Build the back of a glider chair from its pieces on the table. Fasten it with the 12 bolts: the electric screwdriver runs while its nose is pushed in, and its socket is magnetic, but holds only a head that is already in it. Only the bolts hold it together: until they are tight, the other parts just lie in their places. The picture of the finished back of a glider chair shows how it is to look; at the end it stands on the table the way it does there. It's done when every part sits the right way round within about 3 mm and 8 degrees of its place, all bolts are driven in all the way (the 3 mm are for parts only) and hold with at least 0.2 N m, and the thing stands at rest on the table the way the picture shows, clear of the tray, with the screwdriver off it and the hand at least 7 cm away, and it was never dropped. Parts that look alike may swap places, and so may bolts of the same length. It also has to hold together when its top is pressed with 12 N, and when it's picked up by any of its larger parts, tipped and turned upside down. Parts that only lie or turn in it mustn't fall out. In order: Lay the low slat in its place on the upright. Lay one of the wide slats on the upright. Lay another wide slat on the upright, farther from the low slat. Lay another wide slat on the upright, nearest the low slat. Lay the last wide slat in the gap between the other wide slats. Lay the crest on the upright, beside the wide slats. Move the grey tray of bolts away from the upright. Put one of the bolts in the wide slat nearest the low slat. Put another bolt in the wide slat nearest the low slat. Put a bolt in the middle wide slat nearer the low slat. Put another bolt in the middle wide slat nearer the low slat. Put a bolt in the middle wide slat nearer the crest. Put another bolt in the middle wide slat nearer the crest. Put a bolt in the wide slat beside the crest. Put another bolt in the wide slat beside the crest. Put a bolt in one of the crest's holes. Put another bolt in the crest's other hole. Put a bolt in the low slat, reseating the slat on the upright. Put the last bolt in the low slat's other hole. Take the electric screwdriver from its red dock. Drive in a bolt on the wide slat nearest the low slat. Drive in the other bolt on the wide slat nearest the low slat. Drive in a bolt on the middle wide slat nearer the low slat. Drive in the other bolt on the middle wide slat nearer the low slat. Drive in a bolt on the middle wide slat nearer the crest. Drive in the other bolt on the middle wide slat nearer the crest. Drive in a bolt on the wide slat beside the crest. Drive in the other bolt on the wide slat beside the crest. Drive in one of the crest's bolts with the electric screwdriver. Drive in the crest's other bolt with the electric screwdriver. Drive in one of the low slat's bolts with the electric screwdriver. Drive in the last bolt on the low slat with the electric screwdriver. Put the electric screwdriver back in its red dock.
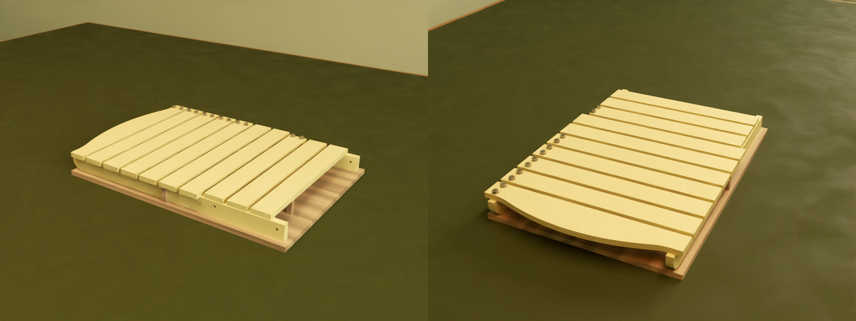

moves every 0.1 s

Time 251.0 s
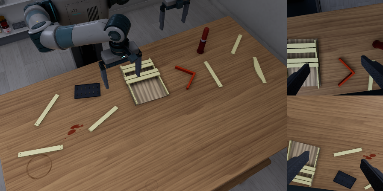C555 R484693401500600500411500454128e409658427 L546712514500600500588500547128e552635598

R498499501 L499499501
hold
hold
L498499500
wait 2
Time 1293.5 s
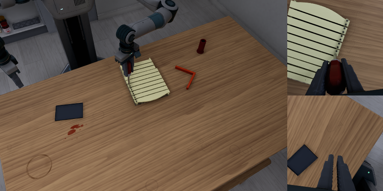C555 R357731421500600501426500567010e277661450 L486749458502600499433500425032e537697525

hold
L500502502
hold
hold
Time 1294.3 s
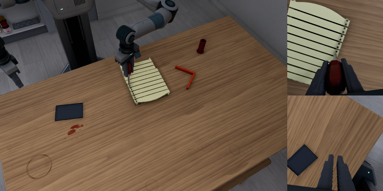C555 R357731421500600501426500567010e277661450 L486750458502600499433500425032e537697525

hold
hold
hold
hold
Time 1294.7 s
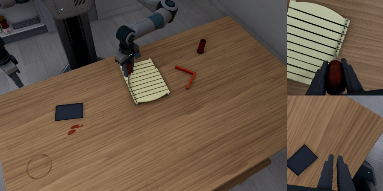C555 R357731421500600501426500567010e277661450 L486750458502600499433500425032e537697525

hold
hold
L500502502
hold
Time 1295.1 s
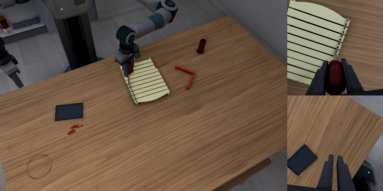C555 R357731421500600501426500567010e277661450 L486750458502600499433500425032e537697525

L500503502
hold
hold
hold
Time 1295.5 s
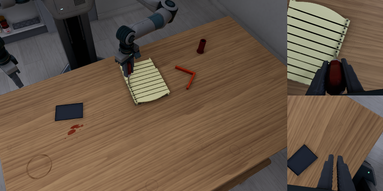C555 R357731421500600501426500567010e277661450 L486750458502600499433500425032e537697525

hold
hold
hold
hold
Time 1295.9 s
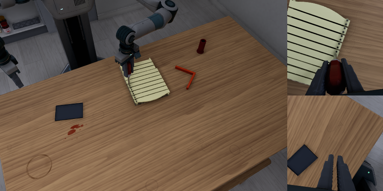C555 R357731421500600501426500567010e277661450 L486751458502600499433500425032e537697525

L500503501
hold
hold
hold
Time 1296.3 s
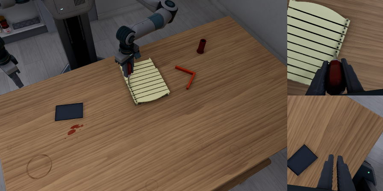C555 R357731421500600501426500567010e277661450 L486751458502600499433500425032e537697525

hold
hold
hold
hold
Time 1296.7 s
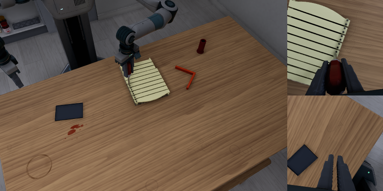C555 R357731421500600501426500567010e277661450 L486751458502600499433500425032e537697525

hold
L500503502
hold
L500502502
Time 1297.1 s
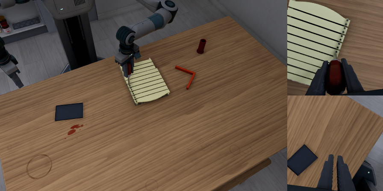C555 R357731421500600501426500567010e277661450 L486751458502600499433500425032e537698525

hold
hold
L500502501
hold
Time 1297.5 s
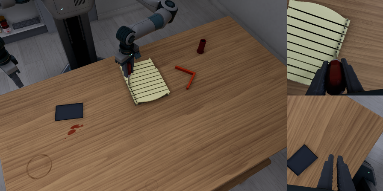C555 R357731421500600501426500567010e277661450 L486751458502600499433500425032e537698525

L500503501
hold
L500502502
hold
